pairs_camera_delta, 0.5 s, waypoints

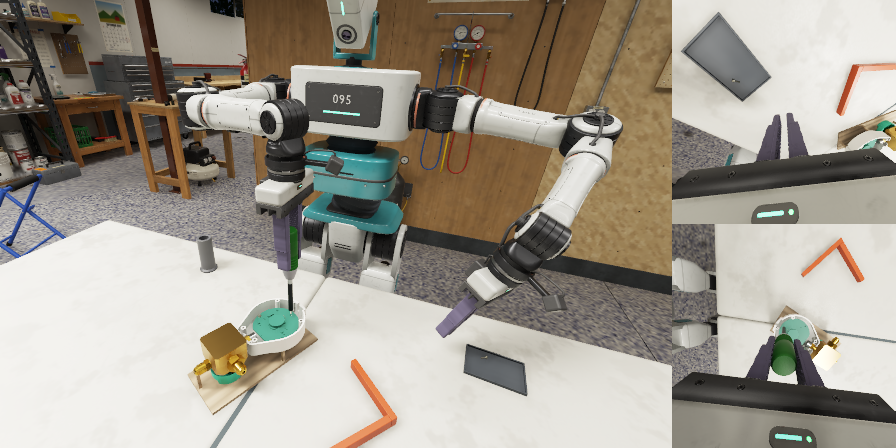R -91 66 608, -4 89 46, -34 42 -84, 33. L 225 212 634, -40 75 53, -75 6 -65, 11. Base. Camera 540, 4 -89 -45

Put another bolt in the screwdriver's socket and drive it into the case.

R: position x=+0 y=-1 z=+0 grip=-33 | L: position x=+57 y=+8 z=-7 rotation rx=+6.3 ry=-29.1 rz=-36.4 grip=+3 | base forward=+0 left=+0 turn_left=+0.0
